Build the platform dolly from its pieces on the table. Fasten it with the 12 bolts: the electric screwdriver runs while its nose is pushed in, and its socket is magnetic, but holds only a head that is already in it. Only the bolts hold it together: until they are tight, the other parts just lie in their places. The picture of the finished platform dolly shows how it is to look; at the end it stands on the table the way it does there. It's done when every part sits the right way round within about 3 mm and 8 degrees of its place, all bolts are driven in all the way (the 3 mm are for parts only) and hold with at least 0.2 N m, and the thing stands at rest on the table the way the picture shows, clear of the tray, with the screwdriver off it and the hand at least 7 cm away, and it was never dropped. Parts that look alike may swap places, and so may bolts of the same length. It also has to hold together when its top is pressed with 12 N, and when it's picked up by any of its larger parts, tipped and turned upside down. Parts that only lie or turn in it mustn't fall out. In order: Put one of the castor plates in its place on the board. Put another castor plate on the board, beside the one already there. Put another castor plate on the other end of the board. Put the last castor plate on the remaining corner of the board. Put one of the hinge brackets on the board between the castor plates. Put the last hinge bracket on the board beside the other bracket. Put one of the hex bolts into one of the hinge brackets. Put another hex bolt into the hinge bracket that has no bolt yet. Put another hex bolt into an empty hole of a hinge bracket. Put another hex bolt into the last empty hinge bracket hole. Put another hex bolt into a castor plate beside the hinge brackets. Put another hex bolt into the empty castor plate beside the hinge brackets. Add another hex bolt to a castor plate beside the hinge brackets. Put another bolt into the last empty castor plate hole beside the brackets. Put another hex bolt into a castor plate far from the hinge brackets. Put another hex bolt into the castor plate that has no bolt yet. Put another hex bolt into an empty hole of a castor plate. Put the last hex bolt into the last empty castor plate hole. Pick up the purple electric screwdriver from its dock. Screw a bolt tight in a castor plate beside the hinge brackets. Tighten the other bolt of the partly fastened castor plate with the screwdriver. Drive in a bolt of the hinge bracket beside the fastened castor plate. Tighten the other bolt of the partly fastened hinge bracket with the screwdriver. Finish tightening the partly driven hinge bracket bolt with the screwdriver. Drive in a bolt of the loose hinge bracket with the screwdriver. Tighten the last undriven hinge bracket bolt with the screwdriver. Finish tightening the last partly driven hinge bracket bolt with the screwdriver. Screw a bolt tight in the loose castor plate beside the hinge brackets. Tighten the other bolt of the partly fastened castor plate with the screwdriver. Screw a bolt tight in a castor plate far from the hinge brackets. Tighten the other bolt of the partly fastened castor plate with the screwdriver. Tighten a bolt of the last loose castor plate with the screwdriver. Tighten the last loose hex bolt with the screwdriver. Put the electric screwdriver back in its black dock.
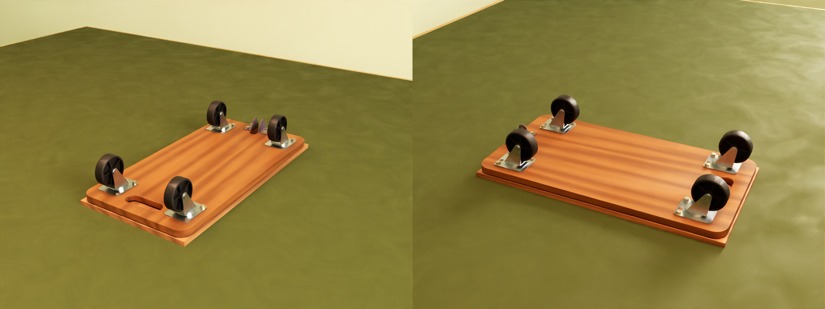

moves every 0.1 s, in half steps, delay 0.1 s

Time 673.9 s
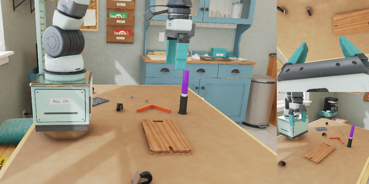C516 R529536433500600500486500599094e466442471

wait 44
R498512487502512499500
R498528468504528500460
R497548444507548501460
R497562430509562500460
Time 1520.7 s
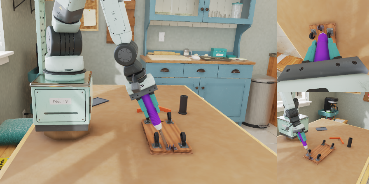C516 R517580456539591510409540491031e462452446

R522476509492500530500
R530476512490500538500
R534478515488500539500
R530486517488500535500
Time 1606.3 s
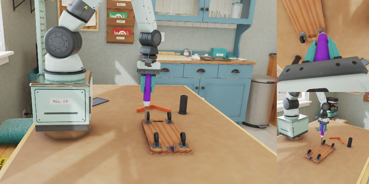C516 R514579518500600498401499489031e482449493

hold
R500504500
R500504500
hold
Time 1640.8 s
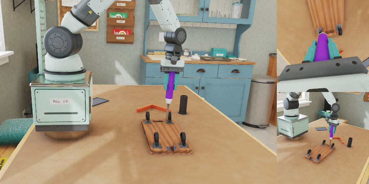C516 R539575520499600499401499489031e492457491

R500502500500500500500
R500502500
hold
hold
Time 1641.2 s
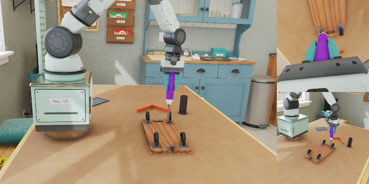C516 R539576520500600499401499489031e493457491

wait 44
R500500500
R498502501
R498506501
R500506500
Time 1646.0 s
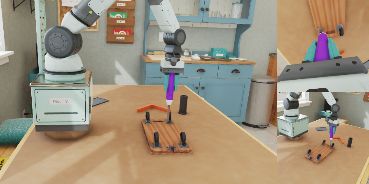C516 R539577520500600499401499489031e493458491

R499506498
R500506500
R500506500
R500508500
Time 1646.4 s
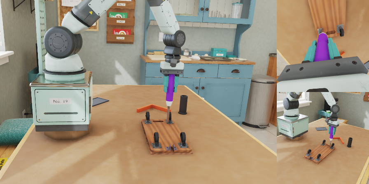C516 R539578520500600499401499489031e494459491

hold
hold
hold
R499506498
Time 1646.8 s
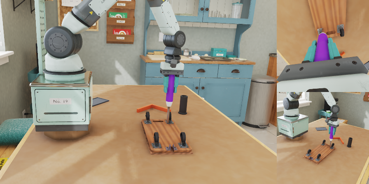C516 R539579520500600499401499489031e494459491

hold
hold
hold
hold
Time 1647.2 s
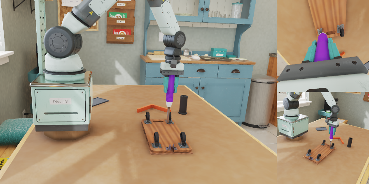C516 R539579520499600499401499489031e494459491

R498506501
hold
hold
hold
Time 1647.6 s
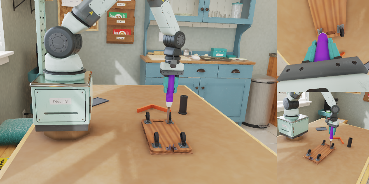C516 R539579520500600499401500489031e494459491

hold
hold
hold
hold
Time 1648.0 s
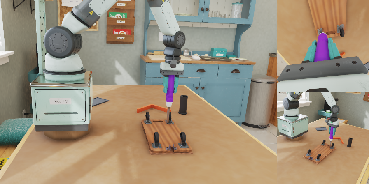C516 R539579520500600499401500489031e494459491

hold
hold
hold
R499506498
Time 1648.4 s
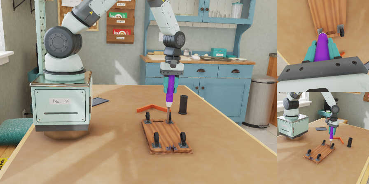C516 R539579520500600499401500489031e494459491

hold
hold
hold
hold
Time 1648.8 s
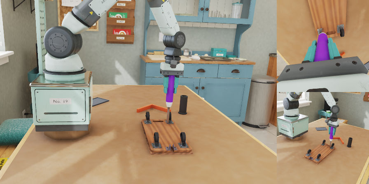C516 R539579520500600499401500489031e495459491

R500506500
hold
hold
hold
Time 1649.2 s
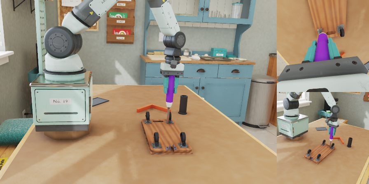C516 R539579520499600499401499489031e495459491

R497506499
hold
hold
hold
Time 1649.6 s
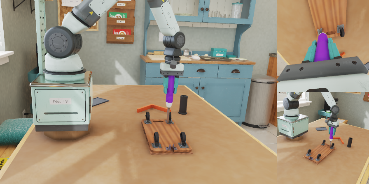C516 R539579520500600499401500489031e495459491

R500506500
hold
hold
hold
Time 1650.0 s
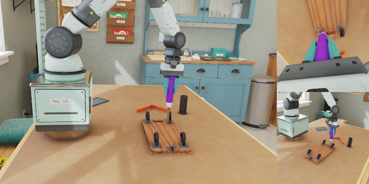C516 R539580520499600499401499489031e495459491

hold
hold
hold
R500506500
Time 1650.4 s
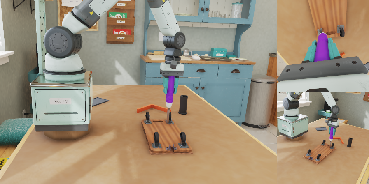C516 R539580520500600499401499489031e495459491

hold
hold
hold
hold
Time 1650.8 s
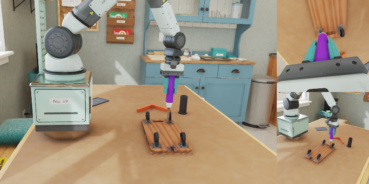C516 R539580520499600499401499489031e495459491

hold
hold
Re499500512
hold
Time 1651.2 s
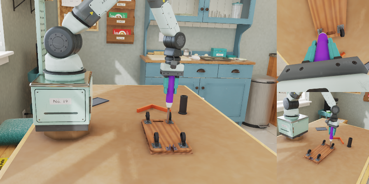C516 R539580520499600499401499489031e495459492

hold
hold
hold
hold
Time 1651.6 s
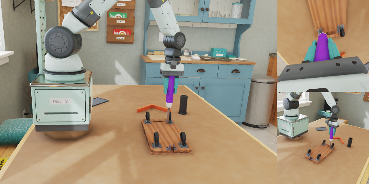C516 R539580520499600499401499489031e495459493

hold
hold
hold
hold
hold
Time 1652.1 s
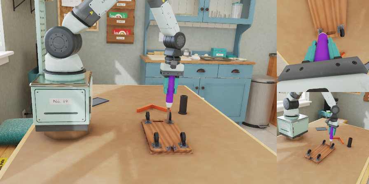C516 R539580520499600499401499489031e495459493

R508502498501500506500
R521500497503500516500
R529502495504500522500
R530506497504500522500
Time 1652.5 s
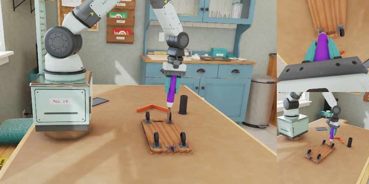C516 R543579520489599501401489489031e499464489

R528506498503500521500
R525506497505500520500
R525506497504500518500
R527506496504500518500
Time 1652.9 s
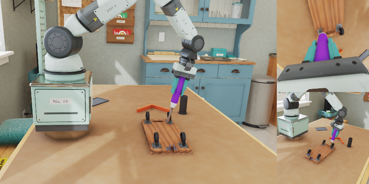C516 R548580519475597503404476489031e507474487

R525506497503500516500
R522504496503500516500
R519502498502500514500
R516500497502500513500
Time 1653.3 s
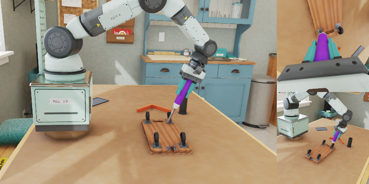C516 R553581518463593505408463488031e513484486

R513496498503500510500
R508494498501500506500
R504494500
hold
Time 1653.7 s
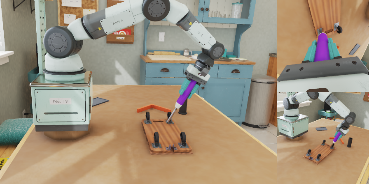C516 R555581518457590506410458488031e515488487

R502498499501500502500
hold
hold
hold
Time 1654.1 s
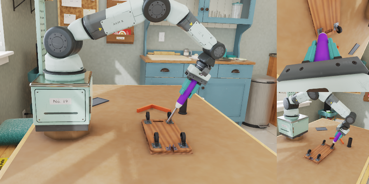C516 R555581518456590506410457488031e515489487

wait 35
R497496499498500496500
R494490501498500492500
R486480502498500481500
R476474505494500469500
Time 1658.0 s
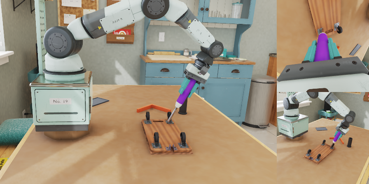C516 R554579518463593505408464488031e512482486

R469474508493500461500
R468478511493500459500
R469486510496500464500
R476492509496500473500
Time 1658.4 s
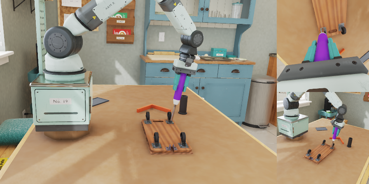C516 R547575520491600501401491489031e499463489

R486498507497500484500
R494502505498500492500
hold
R501500502
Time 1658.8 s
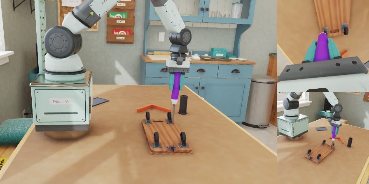C516 R545576521499600499401499489031e495460492

hold
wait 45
R499498498
R500500487505500497500
R500502473514500498500
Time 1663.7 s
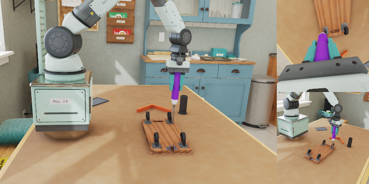C516 R545576520500600501401500489031e495460490

R500502467520500499500
R498502468521500499500
R497504475521500499500
R498504477519500498500
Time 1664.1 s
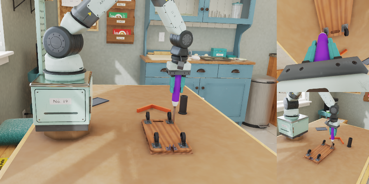C516 R545577514501599514401503489031e495461477

R500504482515500499500
R501504488
R502504495
R500504500502500499500
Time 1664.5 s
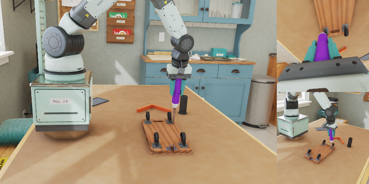C516 R545578511501597523401504490031e495462471

hold
R500502500
hold
R503502501
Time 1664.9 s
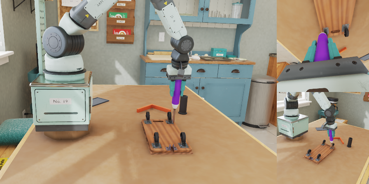C516 R545579511501597524401504490031e495463470

R501502502
R498502501
hold
hold
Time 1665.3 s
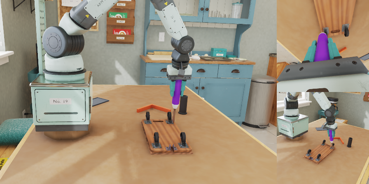C516 R545579511502597524401504490031e495463470

R500504500
R500506500
R500510500
R498510501
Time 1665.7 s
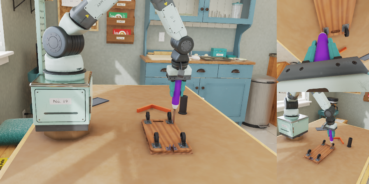C516 R545580511502597524401504490031e495463470

R498508501
R500508500
hold
hold
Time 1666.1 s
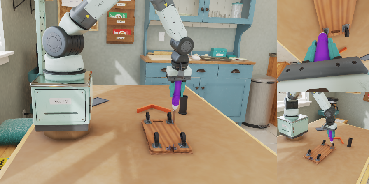C516 R545580511502597524401504490031e495464469

hold
hold
R500504500
R500502500
R500500500
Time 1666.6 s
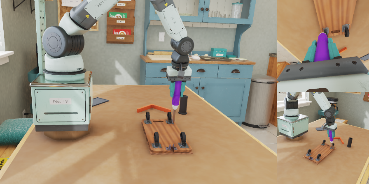C516 R545580511501597524401504490031e495463469

R500500500
hold
R500502500
hold
hold
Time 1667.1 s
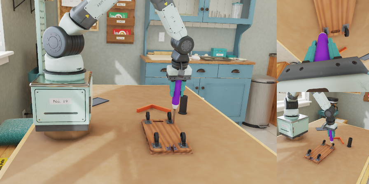C516 R545579511502597524401504490031e495463470

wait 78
R506502499500500504500
R516500497501498511500
R519500498501498515500
R519500502498498514500
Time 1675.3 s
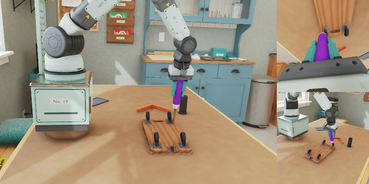C516 R548579511495597525401497489031e498467468

R513504505498498510500
R504506505
R499508503
R497508504
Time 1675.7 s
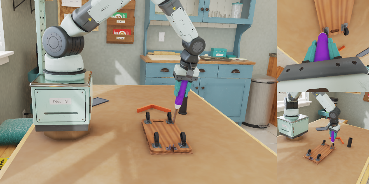C516 R549579512490597524401493488031e500469469

R498508501
hold
hold
R498506501498500501500
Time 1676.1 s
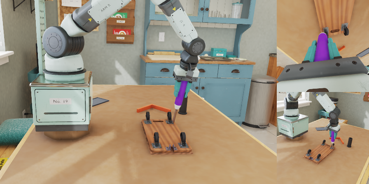C516 R549580512490597524401493488031e500469469

hold
hold
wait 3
R497504499
R497502499
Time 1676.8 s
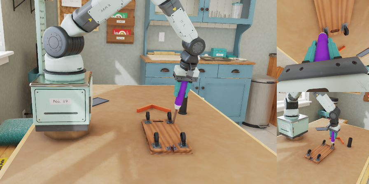C516 R549580512490597524401492488031e501469469

R499500498
R499500498
hold
hold
hold
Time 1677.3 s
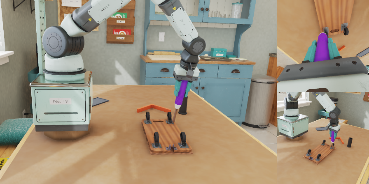C516 R549579512490597524401492488031e500469469

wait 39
R495502504495500498500
R493500512488500497500
R490498520481500493500
R492498524481500493500
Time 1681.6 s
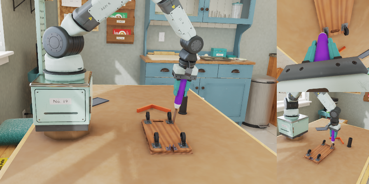C516 R548579514493598517401495489031e499466475

R491498527480500492500
R489500528480500492500
R488500526483500493500
R492500520487500495500
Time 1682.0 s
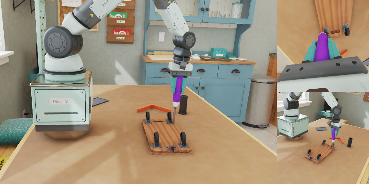C516 R546578519498600503401498489031e497462488

R494500512492500497500
hold
hold
hold
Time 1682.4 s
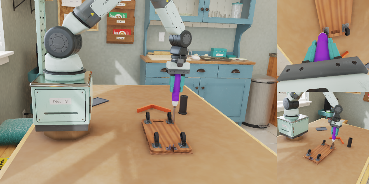C516 R546578521500600499401500489031e497461492

R498502501
hold
hold
hold
hold
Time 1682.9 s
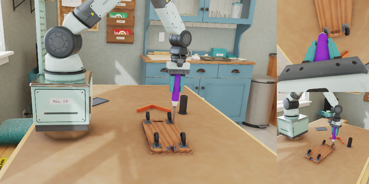C516 R546578521500600499401500489031e497461492

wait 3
R500504500
hold
R498504501
R498506501
hold
hold
